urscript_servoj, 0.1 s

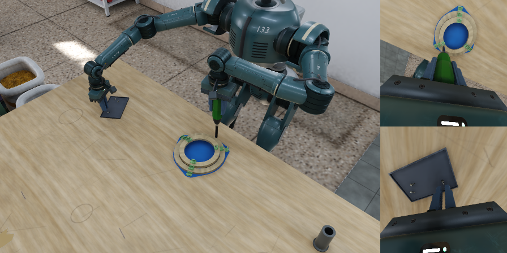R joints 78 44 -95 47 -87 75 -115, 570 -438 796, 0 0 -100, 88 47 0, 8. L joints 98 33 -86 110 -81 95 -86, 399 91 994, 0 0 -100, 26 -96 0, 33. Torso joints 357. Base. Camera 1043 619 1759, -48 -51 -72, -70 71 -3
servoj([1.3633, 0.7763, -1.6516, 0.8225, -1.5261, 1.3049, -2.0110]) # right
rq_move(236) # right
servoj([1.7044, 0.5708, -1.4960, 1.9273, -1.4136, 1.6659, -1.5060]) # left
rq_move(177) # left
set_torso([0.357])
set_base([0.000, 0.000, 0.0000])

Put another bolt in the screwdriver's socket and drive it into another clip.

servoj([1.3553, 0.7712, -1.6511, 0.8133, -1.5254, 1.2976, -2.0153]) # right
rq_move(234) # right
servoj([1.7061, 0.5705, -1.4944, 1.9270, -1.4115, 1.6676, -1.5056]) # left
rq_move(255) # left
